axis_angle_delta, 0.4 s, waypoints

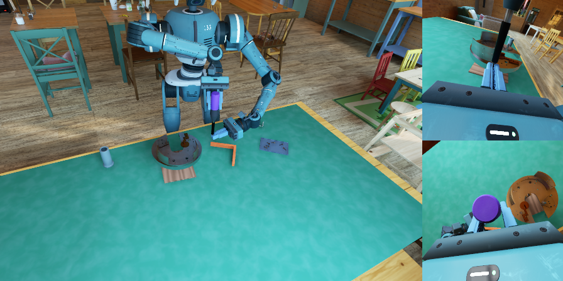R 530 31 304, 58 -5 -82, -9 -100 -1, 35. L 527 41 144, 25 -95 -17, -97 -25 0, 3. Base. Camera 1368 -167 876, -73 17 -66, 18 98 6

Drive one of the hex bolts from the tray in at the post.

right position: 0.0 0.0 -0.3; gripper: 0.1
left position: 0.0 0.0 0.0; gripper: 0.0
